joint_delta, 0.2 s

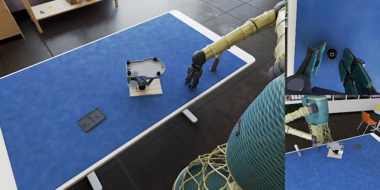R joints 105 94 39 128 -115 -64 -14, 406 -490 26, 0 1 -100, 82 -58 0, 42. Torso joints 729. Base. Camera 395 410 981, 23 -57 -79, -92 -38 0

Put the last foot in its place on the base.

R498495495497497508503500 B500500500
